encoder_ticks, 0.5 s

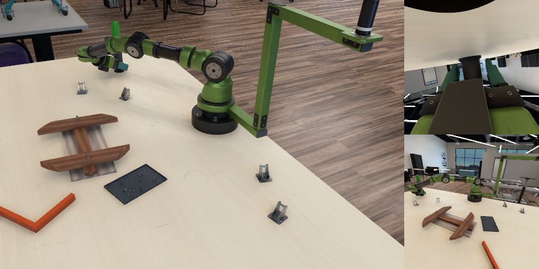R joints 50 82 -23 35 -65 89 -97, 162 -602 25, -75 -44 -50, 51 -86 0, 62. Camera 602 977 674, -42 -74 -54, -88 47 3
2622,2976,1784,2446,1313,3058,940,62

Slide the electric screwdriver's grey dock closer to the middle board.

2621,2975,1784,2447,1313,3060,939,34
